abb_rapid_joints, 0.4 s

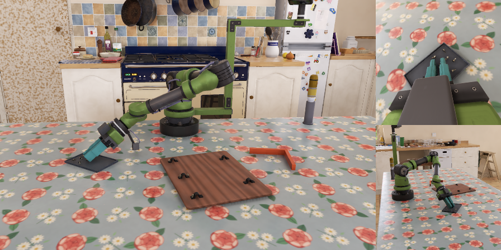R joints -28 75 -69 135 -15 -38 109, 294 -321 21, 29 -75 -60, -93 -36 0, 12. Camera 1259 -83 433, -95 9 -31, 9 100 1
MoveAbsJ [-27.8,74.8,-68.8,135.2,-14.9,-38.2,109.2], vmax, fine, tool0;
g_MoveTo 12.2;

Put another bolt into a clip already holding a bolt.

g_MoveTo 0.2;
